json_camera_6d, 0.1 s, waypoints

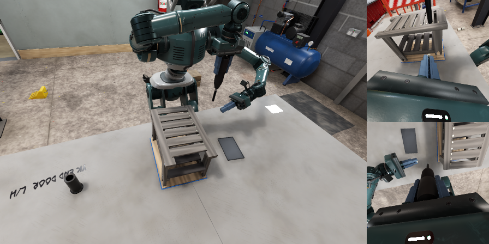R 154 -212 713, -10 72 69, -90 22 -37, 37. L 198 -62 866, -87 49 -7, -27 -37 89, 2. Base. Camera 735, 10 -72 -69
{"right": {"position": [0.154, -0.212, 0.713], "rotation": [0.414, 0.658, -0.629, -0.904, 0.219, -0.367], "gripper": 0.037}, "left": {"position": [0.198, -0.062, 0.866], "rotation": [-0.406, -0.792, -0.457, -0.274, -0.371, 0.887], "gripper": 0.002}, "base": [0.000, 0.000, 0.000]}

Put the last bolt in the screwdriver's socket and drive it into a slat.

{"right": {"position": [0.154, -0.213, 0.713], "rotation": [0.416, 0.657, -0.629, -0.904, 0.220, -0.368], "gripper": 0.000}, "left": {"position": [0.164, -0.089, 0.852], "rotation": [-0.041, -0.708, -0.705, -0.413, -0.630, 0.657], "gripper": 0.000}, "base": [0.000, 0.000, 0.000]}
